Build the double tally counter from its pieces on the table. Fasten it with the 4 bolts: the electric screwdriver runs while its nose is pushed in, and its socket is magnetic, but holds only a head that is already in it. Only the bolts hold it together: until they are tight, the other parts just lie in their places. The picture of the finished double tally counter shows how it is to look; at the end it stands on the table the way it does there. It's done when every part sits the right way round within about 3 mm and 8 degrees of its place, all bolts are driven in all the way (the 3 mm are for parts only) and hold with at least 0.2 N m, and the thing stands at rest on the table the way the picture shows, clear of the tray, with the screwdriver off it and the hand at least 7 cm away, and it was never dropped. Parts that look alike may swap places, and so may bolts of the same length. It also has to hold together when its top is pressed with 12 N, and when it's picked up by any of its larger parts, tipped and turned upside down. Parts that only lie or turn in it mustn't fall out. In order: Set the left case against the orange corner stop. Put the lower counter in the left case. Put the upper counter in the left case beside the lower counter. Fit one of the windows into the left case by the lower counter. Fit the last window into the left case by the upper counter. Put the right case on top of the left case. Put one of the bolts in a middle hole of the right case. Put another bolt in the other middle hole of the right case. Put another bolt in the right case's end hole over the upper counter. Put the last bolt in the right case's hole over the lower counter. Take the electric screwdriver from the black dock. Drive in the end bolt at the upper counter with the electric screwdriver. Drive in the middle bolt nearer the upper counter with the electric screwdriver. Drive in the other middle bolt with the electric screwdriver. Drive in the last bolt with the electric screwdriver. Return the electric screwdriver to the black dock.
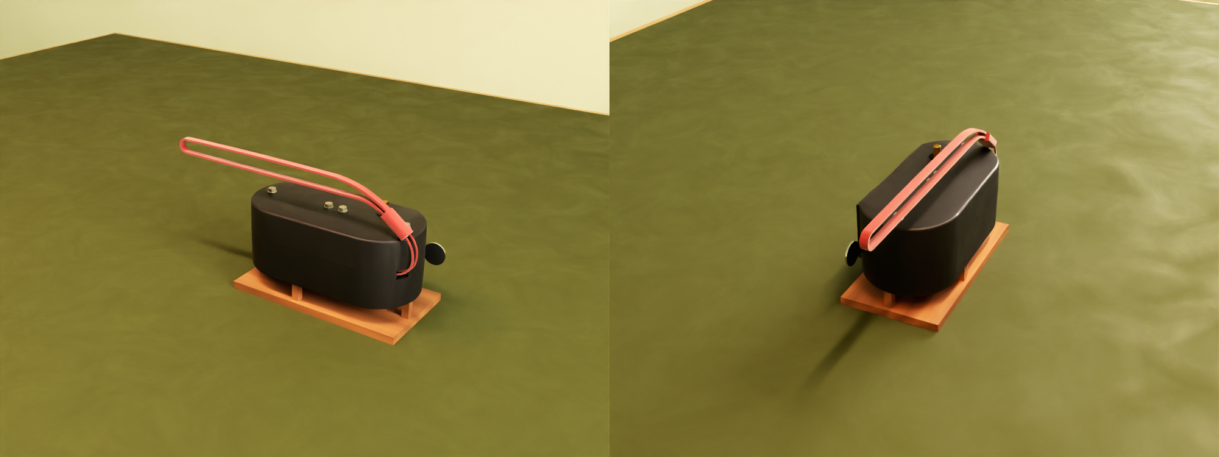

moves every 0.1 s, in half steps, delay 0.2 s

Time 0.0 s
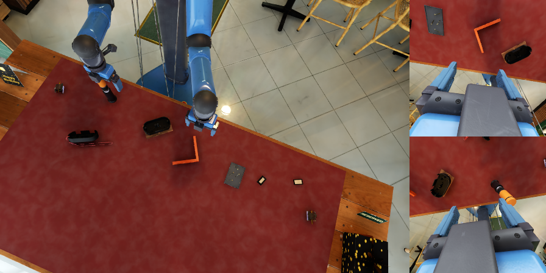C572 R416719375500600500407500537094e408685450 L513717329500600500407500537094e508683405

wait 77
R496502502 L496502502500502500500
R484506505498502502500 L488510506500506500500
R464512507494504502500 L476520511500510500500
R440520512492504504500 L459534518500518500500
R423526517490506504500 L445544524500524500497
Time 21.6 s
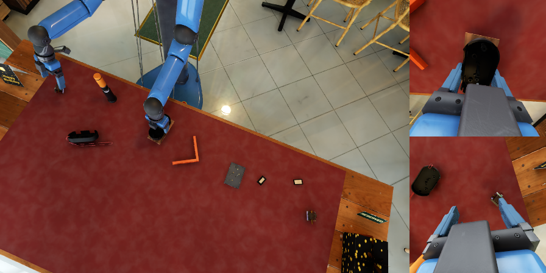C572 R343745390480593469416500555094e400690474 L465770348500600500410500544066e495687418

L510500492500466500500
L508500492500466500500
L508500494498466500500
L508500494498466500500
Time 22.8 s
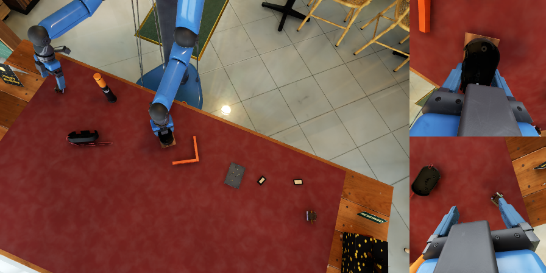C572 R343745390480593469416500555094e400690474 L471771342500600500407500464066e496686414

L508500494500464500500
L508500492500466500500
L508500492500466500500
L508500494500466500500
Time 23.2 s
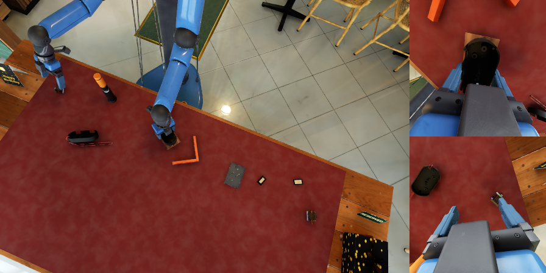C572 R343745390480593469416500555094e400690474 L473771341500600500420500440066e496685413

L510500496500466500500
L510498494500466500500
L508498492500466500500
L508502492500466500500
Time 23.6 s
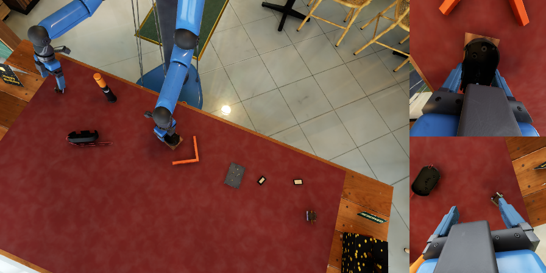C572 R343745390480593469416500555094e400690474 L475772339500600500438500421066e496685411

L506510494500472500500
L502516496500480500500
L502522498500490500500
L502526498
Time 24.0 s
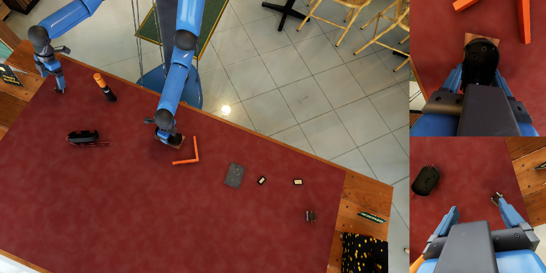C572 R343745390480593469416500555094e400690474 L476773338500600500460500408066e496684409

L500520500
L500514502
L500508502
L500504502
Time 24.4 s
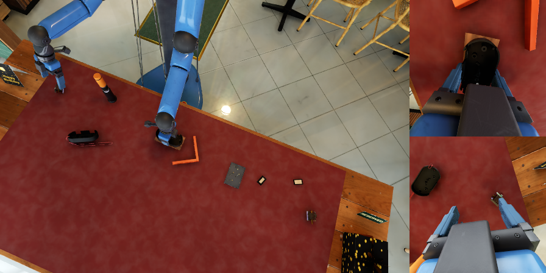C572 R343745390480593469416500555094e400690474 L476778337500600500464500407066e495683406

L500502500500498500500
hold
L500500502500500502500
hold
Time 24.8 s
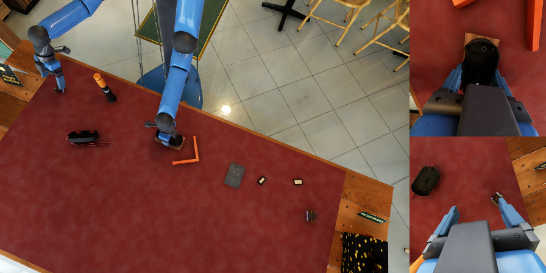C572 R343745390480593469416500555094e400690474 L476779337501600500464500407066e495682405

hold
hold
L500502500500500502520
hold
hold
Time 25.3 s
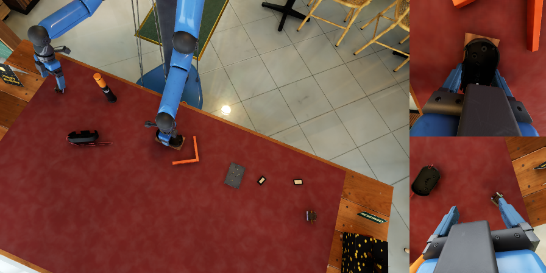C572 R343745390480593469416500555094e400690474 L476779337500600500464500407066e495682405

hold
hold
L500498500
hold
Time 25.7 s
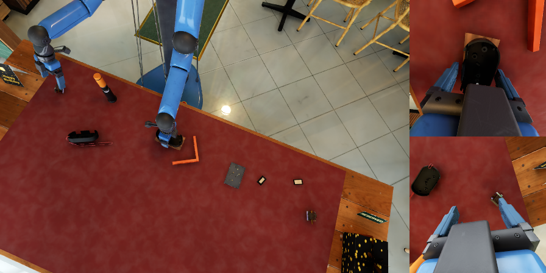C572 R343745390480593469416500555094e400690474 L477780337500600500464500407086e495682405

hold
hold
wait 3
L500498500
L500494500
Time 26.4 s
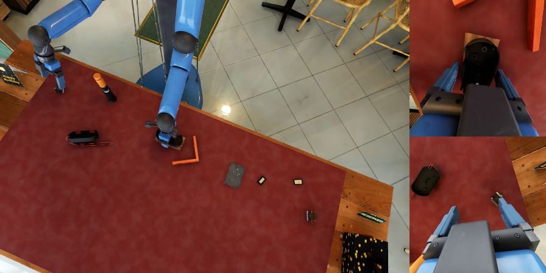C572 R343745390480593469416500555094e400690474 L477779337500600500464500407086e495682405

L500488500
L500480500
L500470502
L500460502
